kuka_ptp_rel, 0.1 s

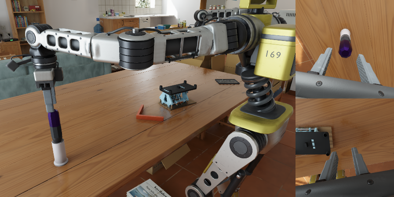R joints 106 55 -103 109 -82 87 52, 419 -240 250, -1 0 -100, 0 -100 0, 30. L joints 75 80 -69 61 -95 94 -141, 381 629 223, 0 1 -100, 86 -51 -1, 54. Torso joints 431. Base. Camera -296 889 520, 65 -66 -38, -71 -70 1

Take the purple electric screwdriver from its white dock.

L: PTP_REL {A1 -0.67, A2 -0.08, A3 -0.22, A4 0.04, A5 0.32, A6 -0.82, A7 0.15}
